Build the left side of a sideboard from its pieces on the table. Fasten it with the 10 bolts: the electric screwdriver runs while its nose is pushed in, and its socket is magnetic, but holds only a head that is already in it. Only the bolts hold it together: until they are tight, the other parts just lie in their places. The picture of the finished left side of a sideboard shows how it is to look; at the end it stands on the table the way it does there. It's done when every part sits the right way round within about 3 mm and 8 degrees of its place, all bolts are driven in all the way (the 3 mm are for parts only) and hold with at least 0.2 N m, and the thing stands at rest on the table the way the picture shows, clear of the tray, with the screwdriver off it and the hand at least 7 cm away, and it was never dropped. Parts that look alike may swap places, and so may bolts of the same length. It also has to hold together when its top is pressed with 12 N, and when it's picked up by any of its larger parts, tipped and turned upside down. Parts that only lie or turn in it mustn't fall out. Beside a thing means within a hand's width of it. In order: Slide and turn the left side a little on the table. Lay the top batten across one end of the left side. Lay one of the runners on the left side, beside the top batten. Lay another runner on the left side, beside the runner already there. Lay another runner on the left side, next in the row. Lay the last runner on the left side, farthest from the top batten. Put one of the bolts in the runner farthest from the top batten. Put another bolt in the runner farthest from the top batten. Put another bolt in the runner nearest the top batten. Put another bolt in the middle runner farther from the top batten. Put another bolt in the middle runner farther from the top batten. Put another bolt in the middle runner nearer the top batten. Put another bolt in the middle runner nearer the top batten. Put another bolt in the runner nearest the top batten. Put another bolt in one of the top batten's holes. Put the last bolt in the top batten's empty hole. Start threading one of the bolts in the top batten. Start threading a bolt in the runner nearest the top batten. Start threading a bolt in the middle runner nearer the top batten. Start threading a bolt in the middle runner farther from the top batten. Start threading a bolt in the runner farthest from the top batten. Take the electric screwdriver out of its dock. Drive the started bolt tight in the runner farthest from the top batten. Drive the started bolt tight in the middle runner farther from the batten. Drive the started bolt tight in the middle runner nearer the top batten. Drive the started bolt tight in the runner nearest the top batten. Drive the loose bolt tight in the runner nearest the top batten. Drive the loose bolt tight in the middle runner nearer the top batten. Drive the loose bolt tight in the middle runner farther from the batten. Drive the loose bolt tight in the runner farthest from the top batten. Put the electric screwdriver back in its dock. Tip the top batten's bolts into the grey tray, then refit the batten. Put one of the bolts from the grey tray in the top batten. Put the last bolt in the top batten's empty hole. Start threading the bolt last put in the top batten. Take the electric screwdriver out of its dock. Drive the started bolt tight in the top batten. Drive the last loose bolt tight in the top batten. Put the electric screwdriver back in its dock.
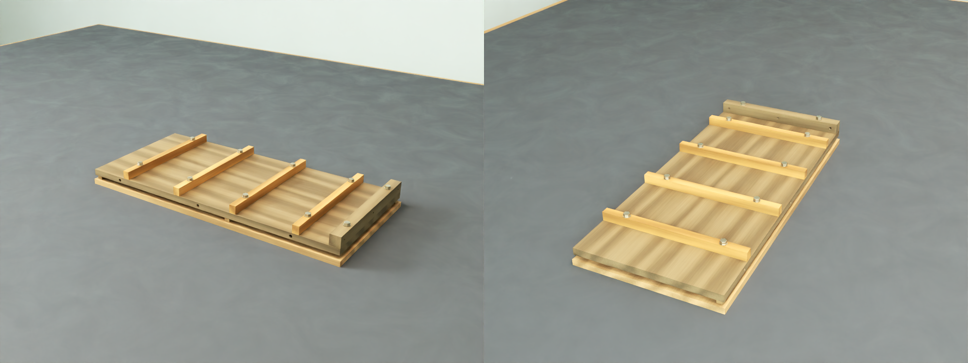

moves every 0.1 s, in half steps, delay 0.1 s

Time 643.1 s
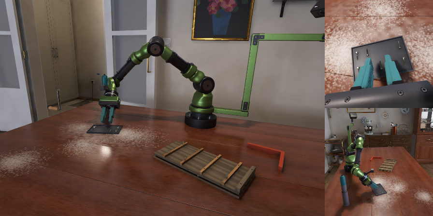C516 R433588473497575434400501505028e491497486

R500502500
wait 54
R500500500500500500485
R500502500
R500506500
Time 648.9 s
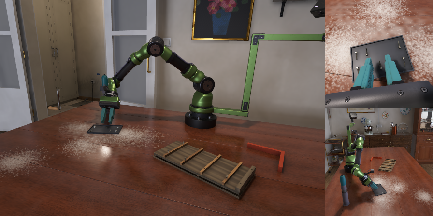C516 R433588473497575434400500505028e491497486

R500510500500502500500
R500510500
R500512500500502500500
R498512500
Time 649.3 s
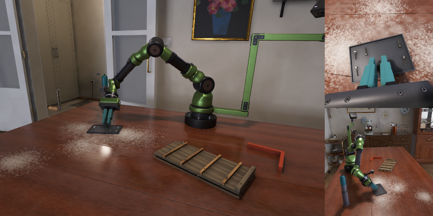C516 R433590473496575434400501506013e490498486

R500510500
R500510500
R500508500
R500506500500500500487
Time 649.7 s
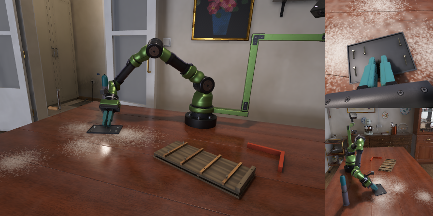C516 R433592473496575434400501507013e489499486

hold
hold
hold
hold
hold
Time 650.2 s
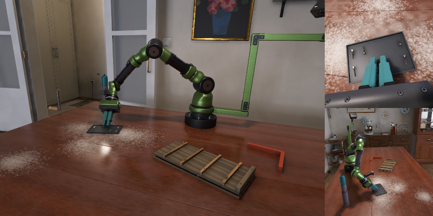C516 R432592473496575434400500507006e489499486

hold
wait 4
Re499496516
hold
hold
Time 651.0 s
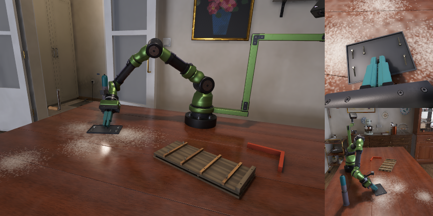C516 R432592473496575434400500507006e489498488

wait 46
R502500500
R502494498e504500490
R507482493504498501500
R514472488508496501500
R532466479517494505500
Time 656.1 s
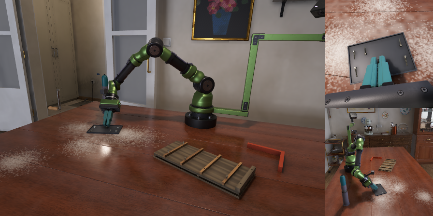C516 R433590472496576435400500506006e491497486

R552462468525490508500
R568464458531486509500
R579466452537484508500
R581468450539484506500
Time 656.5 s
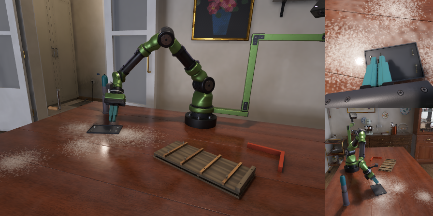C516 R446582465495587452400493497006e511481475

R578468454539482506500
R578468454540480504500
R583468451540482502500
R583470451540482502500
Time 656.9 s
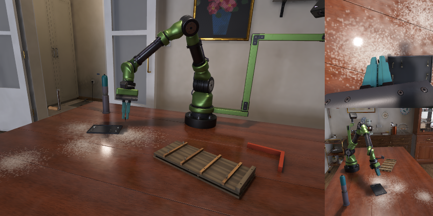C516 R463574454495598479402491480006e533473470

R581472452538480502500
R581478450536480504500e573500475
R581486448534482505500
R583500449529482511500
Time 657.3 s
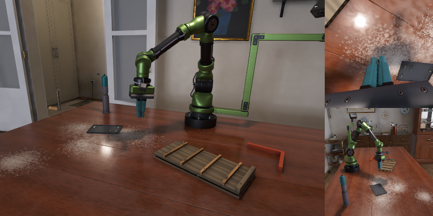C516 R482569443493600506407495464006e549473465

R587512451524480516500
R587518451519480517500
R583518449519480519500
R581522450519480519500
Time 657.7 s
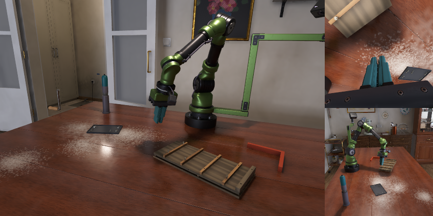C516 R500571432478595521414491450006e566476461

R583526453519480519500
R582526455521482520500e565542474
R581524452521482518500e544536477
R579522452522482516500e526532476
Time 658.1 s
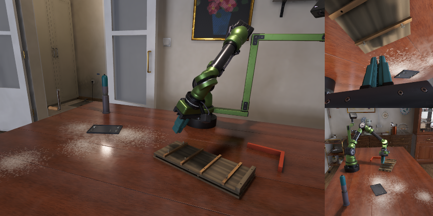C516 R518576421460586531424488436006e580485456

R576520456522484516500e519534471
R565522464518488513500
R549526473513490510500
R531526485509494506500
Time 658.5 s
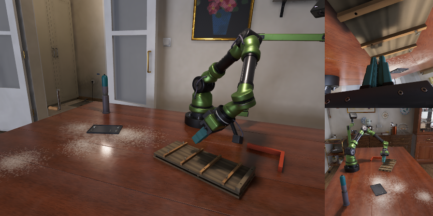C516 R534581412447576538433490427006e585494450

R513522492
R503516496500498500500
R500510498
R500506500500500500500
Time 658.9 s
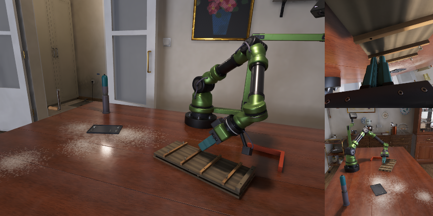C516 R537585411444573539435490425006e587497448

hold
hold
hold
hold
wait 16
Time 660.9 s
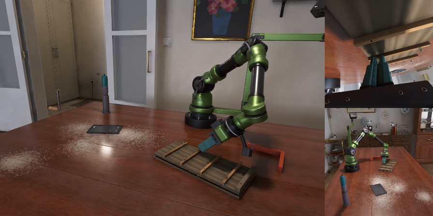C516 R537586411444573539435490425006e587497448

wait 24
R500498498
R501494496
R501494496
hold
R498500498
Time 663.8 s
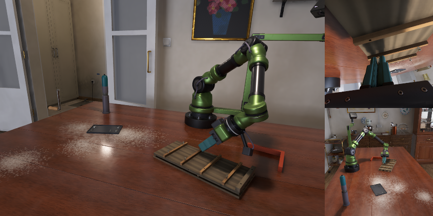C516 R537585410444573539435490425006e587497448

hold
R500500500
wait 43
R500500502
R500502502
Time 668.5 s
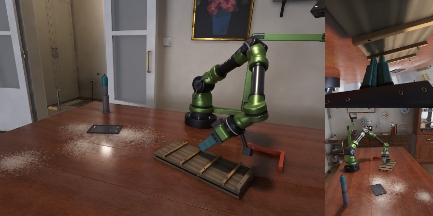C516 R537585410444573539435491425006e587497448

R500504502
R500506502
R500506500
R500506500
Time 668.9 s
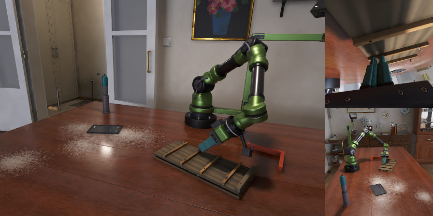C516 R537586410444573539435491425006e587497447

R500506500
R500504500
hold
hold
